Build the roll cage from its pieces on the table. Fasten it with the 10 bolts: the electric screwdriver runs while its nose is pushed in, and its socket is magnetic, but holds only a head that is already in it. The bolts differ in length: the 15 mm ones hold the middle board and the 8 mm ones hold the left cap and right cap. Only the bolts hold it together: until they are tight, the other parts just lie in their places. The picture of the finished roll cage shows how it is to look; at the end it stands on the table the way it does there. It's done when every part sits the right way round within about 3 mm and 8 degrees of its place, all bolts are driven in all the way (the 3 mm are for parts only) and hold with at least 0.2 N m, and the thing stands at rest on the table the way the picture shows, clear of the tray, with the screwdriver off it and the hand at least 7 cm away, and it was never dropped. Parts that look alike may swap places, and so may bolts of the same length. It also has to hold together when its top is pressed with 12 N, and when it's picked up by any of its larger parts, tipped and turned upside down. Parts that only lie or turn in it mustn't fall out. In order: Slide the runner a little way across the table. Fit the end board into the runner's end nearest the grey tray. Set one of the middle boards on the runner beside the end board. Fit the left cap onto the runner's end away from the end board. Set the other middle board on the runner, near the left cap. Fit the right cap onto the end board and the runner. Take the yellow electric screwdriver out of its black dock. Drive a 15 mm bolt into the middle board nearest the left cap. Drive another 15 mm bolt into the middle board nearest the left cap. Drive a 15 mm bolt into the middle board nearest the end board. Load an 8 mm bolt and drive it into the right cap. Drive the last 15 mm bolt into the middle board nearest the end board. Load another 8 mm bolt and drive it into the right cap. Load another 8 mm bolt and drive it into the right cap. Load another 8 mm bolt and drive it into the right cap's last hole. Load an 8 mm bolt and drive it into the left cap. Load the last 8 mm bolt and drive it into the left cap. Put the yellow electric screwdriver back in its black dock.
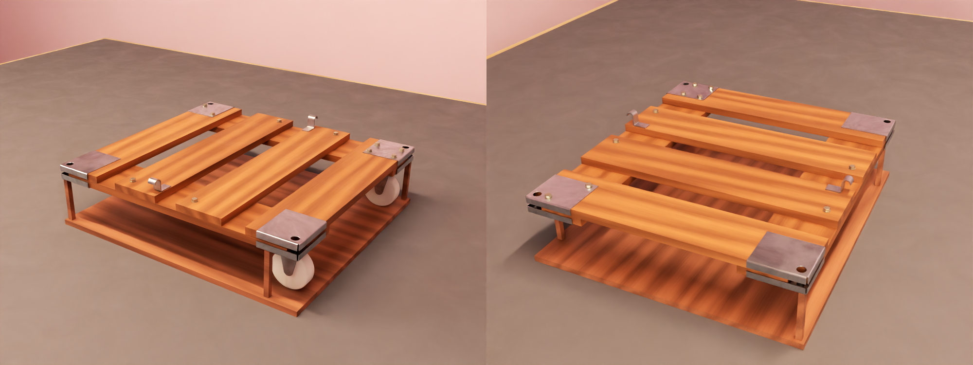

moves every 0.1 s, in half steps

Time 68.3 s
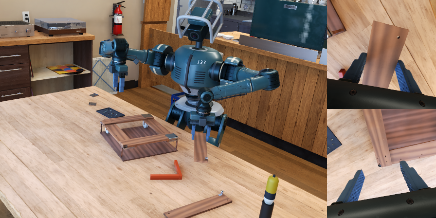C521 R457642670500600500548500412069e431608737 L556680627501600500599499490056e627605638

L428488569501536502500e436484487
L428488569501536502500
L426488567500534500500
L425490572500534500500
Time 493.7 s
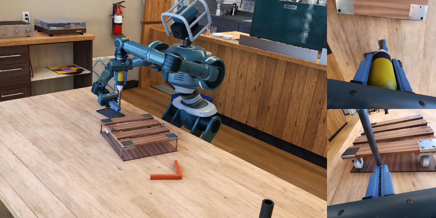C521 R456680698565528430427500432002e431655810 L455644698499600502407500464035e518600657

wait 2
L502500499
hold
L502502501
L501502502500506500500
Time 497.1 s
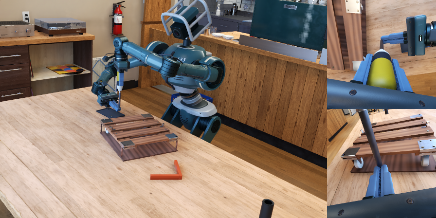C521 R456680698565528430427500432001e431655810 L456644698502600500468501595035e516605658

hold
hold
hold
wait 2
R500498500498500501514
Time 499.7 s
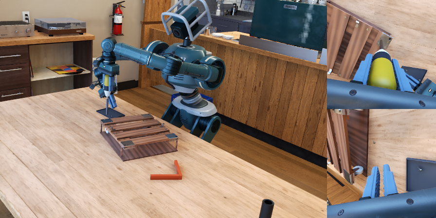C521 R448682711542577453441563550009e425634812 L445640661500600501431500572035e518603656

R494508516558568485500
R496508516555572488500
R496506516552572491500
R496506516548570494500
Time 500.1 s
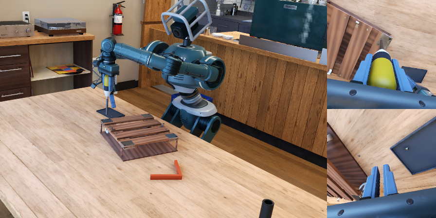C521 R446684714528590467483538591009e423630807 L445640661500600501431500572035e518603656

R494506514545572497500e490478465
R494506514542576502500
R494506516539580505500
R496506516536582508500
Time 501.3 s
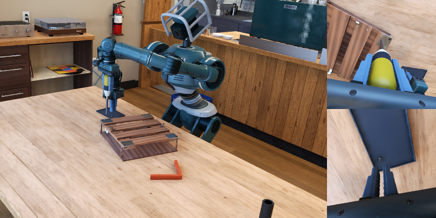C521 R444692720500600499576501565009e420625791 L445640661500600501431500572035e518602657

R502504499
hold
hold
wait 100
R500500500500498500508
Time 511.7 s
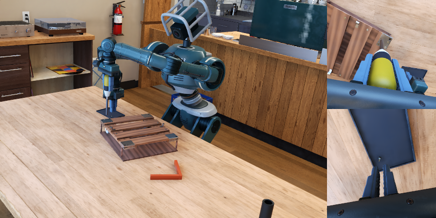C521 R445692720500600499576501565009e420626790 L445640661500600501431500572035e518602657

R500500500500488500500
R500504500500476500500
R499510502500452500500
R497516505500428500500
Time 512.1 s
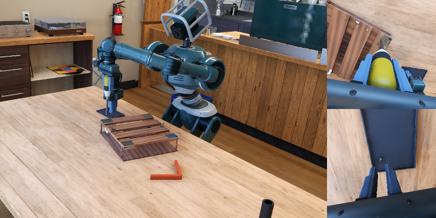C521 R444693720500600499562501578017e420626791 L445640661500600501431500572035e518602657

R496518507500414500500
R498518507500408500500
R497518505500408500500
R499516502500418500500
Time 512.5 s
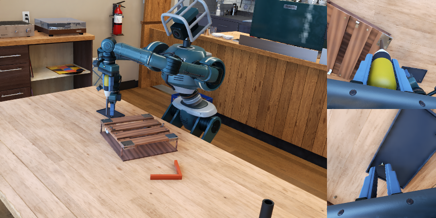C521 R444697721500600500503500600017e420627791 L445640661500600501431500572035e518602657

R499510502501440502500
R501506502501462502500
R501502502500482500500
hold
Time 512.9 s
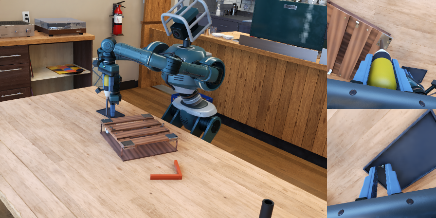C521 R444698722500600500471500596017e420628791 L445640661500600501431500572035e518602657

hold
R500500500500500500500
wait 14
R500502500
R500504500
R502508501
R502510501
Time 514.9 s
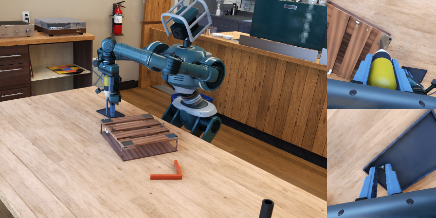C521 R443699722500600500471500596017e420628791 L445640661500600501431500572035e518602657

R502510501
R500506500
hold
hold
R500500500500500500493
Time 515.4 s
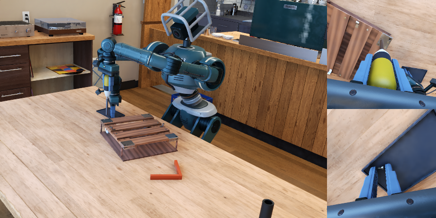C521 R444701722500600500471500596017e420629791 L445640661500600501431500572035e518602657

hold
hold
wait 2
R500500500498500501497
hold
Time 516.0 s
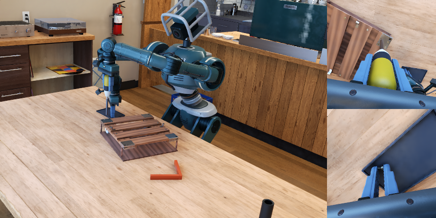C521 R444701722500600499471500596011e420629791 L445640661500600501431500572035e518602657

R500500500500500500500
hold
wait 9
R500498500
R500494500e500490500
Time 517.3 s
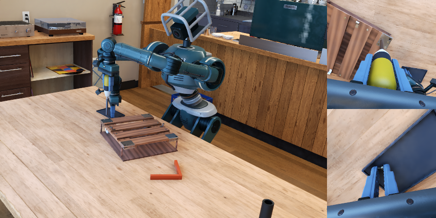C521 R444700722500600500471500596011e420629791 L445640661500600501431500572035e518602657

R501488502
R501484504
R502484508
R505486509
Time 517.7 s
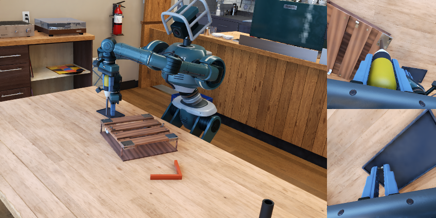C521 R444697722500600500471500596011e420627792 L445640661500600501431500572035e518602656

R505496511
R505508511
R505516509
R504518505
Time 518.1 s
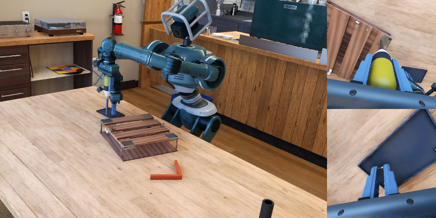C521 R445698724500600500471500596011e420627794 L445640661500600501431500572035e518602656

R502514501
R499508498500500500506
R499504498
hold
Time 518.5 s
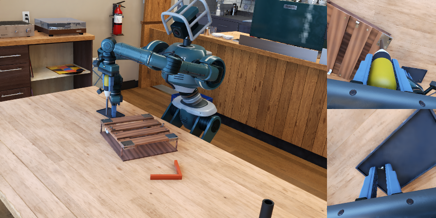C521 R445701725500600500471500596017e420628794 L445640661500600501431500572035e518602656

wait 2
R502496499
R500492500
R498484501500494500500
R498478501500488500492
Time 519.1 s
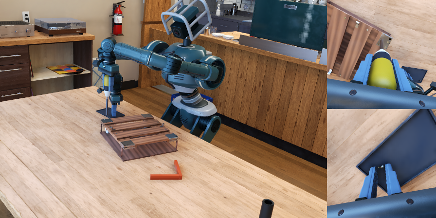C521 R445699725500600500470500595017e420628794 L445640661500600501431500572035e518602656

R500480500500470500500
R500484500500450500500
R498490499500430500500
R499494498500416500500e499488496
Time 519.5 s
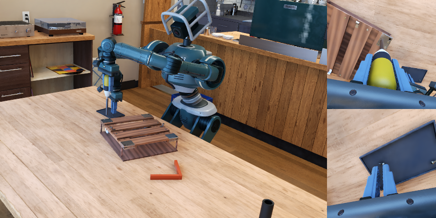C521 R445695724500600500440500580008e420626794 L445640661500600501431500572035e518602656

R499496498500406500500
R499496498500398500500
R499496496500398500500
R499496496500402500500
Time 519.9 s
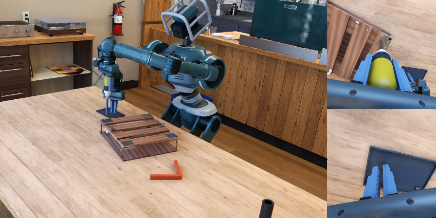C521 R445695724499600500404499530008e420624793 L445640661500600501431500572035e518602656

R499498498500404500500e499490496
R499498498500404500500
R499498498500404500500
R499496498499404498500
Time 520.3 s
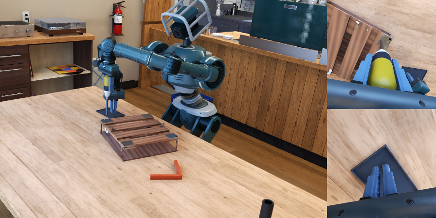C521 R445694723499600500412499453008e420623792 L445640661500600501431500572035e518602657

R500498500500404500500
R499498498500404500500e499490498
R499496498500404500500 Le499502502
R499496498500404500500e499492498
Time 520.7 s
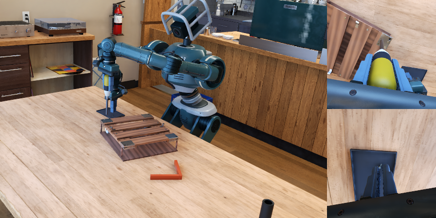C521 R445693723499600500463499407008e420622792 L445640661500600501431500572035e518602656

R500498500500404500500
R499496498500404500500
R502500499500404500500
R501496498500404500500
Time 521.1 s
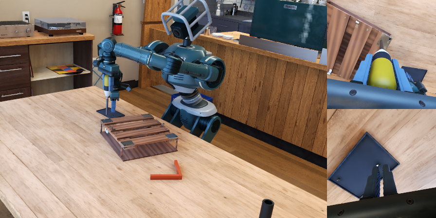C521 R445693723499600499531500405008e420621792 L445640661500600501431500572035e518602656

R499496498500404500500e501490496
R499496498500404500500
R499496498500404500500
R499496498500404500500
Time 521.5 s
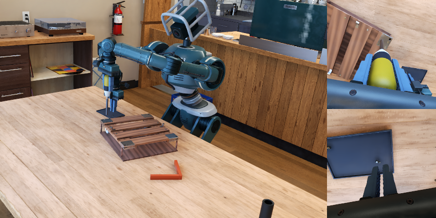C521 R445692722499600499585500447008e420620791 L445640661500600501431500572035e518602657

R499498498500410500500
R499498498500420500500e501492496
R500498500500438500500
R500498500500458500500
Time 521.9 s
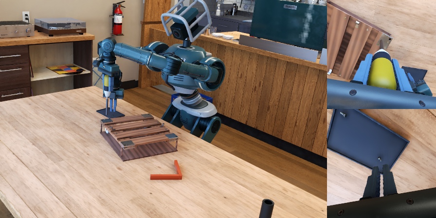C521 R444692722500600499600500497008e420619791 L445640661500600501431500572035e518603657

R500500500500478500500
R500500500500492500500
hold
hold
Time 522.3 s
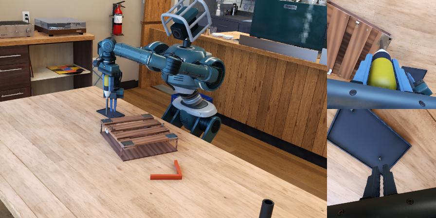C521 R444692722500600499599500512008e420619791 L445640661500600501431500572035e518602657

hold
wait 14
R500504500
R500508500
R500514500
